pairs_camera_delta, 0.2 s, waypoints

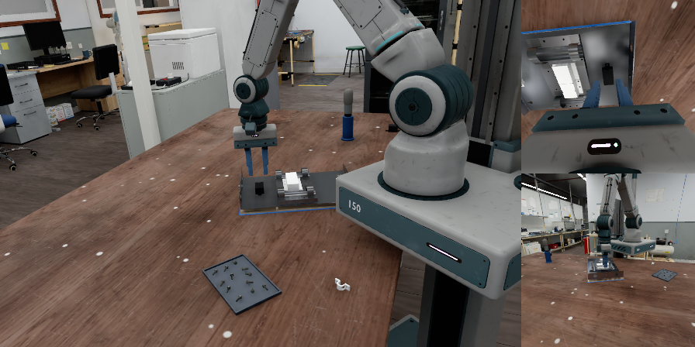R -7 -10 1066, 7 91 41, -100 7 1, 29. Base. Camera 497, -7 -91 -40

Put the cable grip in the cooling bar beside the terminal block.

position x=-2 y=-25 z=-11 rotation rx=-0.1 ry=+0.1 rz=+0.0 | base forward=+0 left=+0 turn_left=+0.0
